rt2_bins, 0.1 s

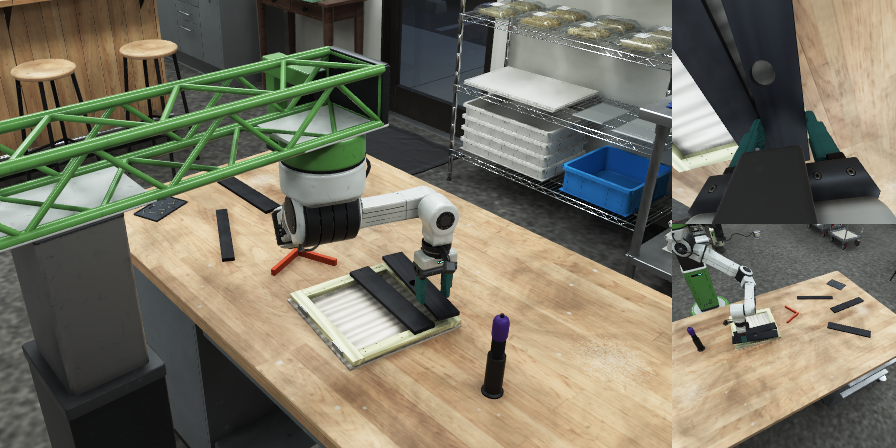R 768 133 66, 0 0 -100, 96 -28 0, 59. Base. Camera -320 -838 1077, 55 68 -49, 78 -63 -1

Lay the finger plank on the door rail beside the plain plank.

0 127 131 128 127 128 134 123 128 128 128
